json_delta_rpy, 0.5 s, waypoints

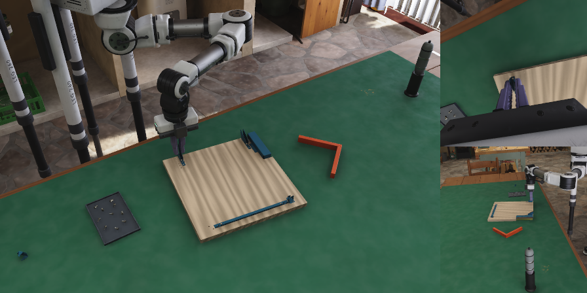R 548 -180 55, 0 0 -100, 63 78 0, 9. Base. Camera 1080 -940 896, -34 66 -67, 89 46 0

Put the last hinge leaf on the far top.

{"arm": {"position": {"x": -5.2, "y": -5.1, "z": -6.9}, "grip": 0.06}}
